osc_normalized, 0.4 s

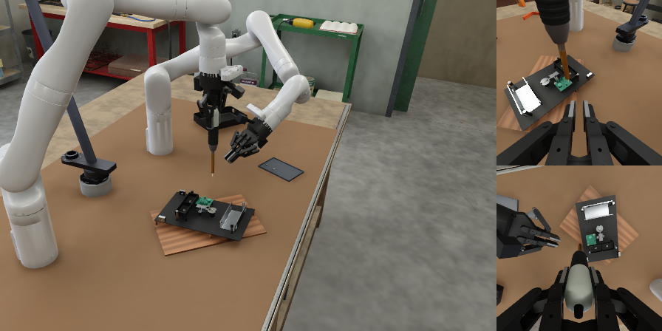R 390 75 309, 2 1 -100, -14 -99 -1, 30. L 425 157 152, -50 -61 -61, -77 64 0, 11. Camera 830 -972 829, -25 82 -51, 94 33 6

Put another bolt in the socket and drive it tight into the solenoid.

[0.016, -0.382, -0.132, 0.000, 0.000, 0.000, 0.52, -0.046, 0.234, 0.221, 0.387, -0.328, -0.004, 0.74]
